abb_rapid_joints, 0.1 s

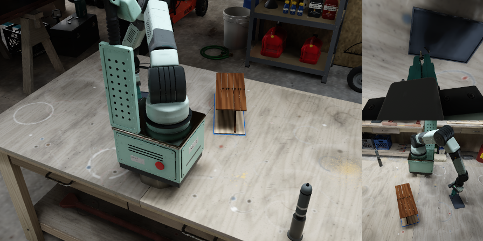R joints -33 59 21 98 -43 37 -45, 343 318 56, 4 -12 -99, 80 60 -4, 6. Camera -927 -554 1003, 72 37 -58, 45 -89 -1
MoveAbsJ [-33.4,58.6,20.8,97.5,-42.5,37.0,-44.7], vmax, fine, tool0;
g_MoveTo 6.1;

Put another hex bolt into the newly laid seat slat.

MoveAbsJ [-33.5,57.2,17.4,95.1,-39.9,47.7,-42.9], vmax, fine, tool0;
g_MoveTo 0.1;
